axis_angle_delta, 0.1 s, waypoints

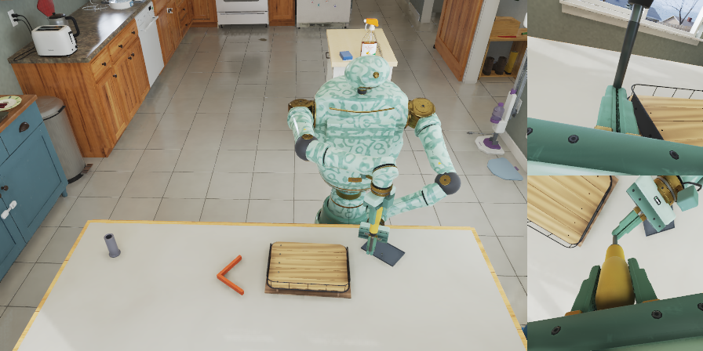R 542 21 291, 0 0 -100, -71 70 0, 34. L 531 22 113, 96 -26 -6, -26 -97 0, 1. Base. Camera 1642 -248 1305, -79 -8 -60, -7 100 -4

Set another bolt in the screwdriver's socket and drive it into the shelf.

right position: -0.1 0.0 -0.2; rotation: -0.37 -0.25 -0.90 0.3; gripper: 0.0
left position: 0.0 0.0 0.0; rotation: 0.16 -0.99 0.00 0.5; gripper: 1.5
base: 0.0 0.0 0.0
